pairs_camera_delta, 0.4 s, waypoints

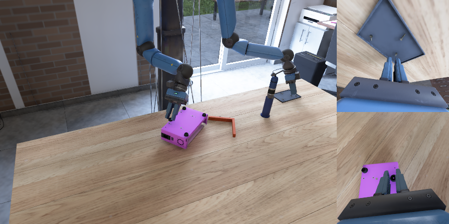R 10 23 1174, -30 95 -9, -89 -25 38, 19. L 732 -119 1504, 35 87 36, 45 -49 75, 10. Base. Camera 1547, 0 -83 -56

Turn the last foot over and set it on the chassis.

R: position x=-5 y=+5 z=+6 rotation rx=+0.8 ry=+0.2 rz=+0.1 grip=-19 | L: position x=+6 y=+3 z=+5 rotation rx=+0.3 ry=+0.1 rz=-1.5 | base forward=+0 left=+0 turn_left=+0.0
